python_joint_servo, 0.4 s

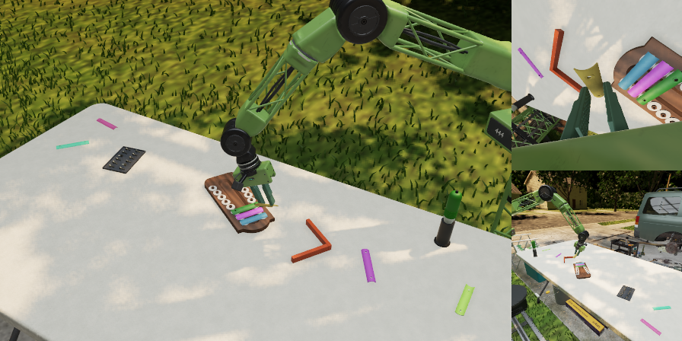R joints 13 64 80 12 58 -74, 905 -155 99, -31 26 -91, 72 -56 -41, 23. Torso joints 791. Base. Camera 1353 988 1123, -27 -76 -59, -94 33 1
arm.servo_j([0.234, 1.124, 1.403, 0.214, 1.009, -1.296])
arm.gripper.move(0.023)
torso.move(0.791)
base.move(0.000, 0.000, 0.000)

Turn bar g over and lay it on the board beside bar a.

arm.servo_j([0.249, 1.185, 1.246, 0.057, 1.198, -0.973])
arm.gripper.move(0.016)
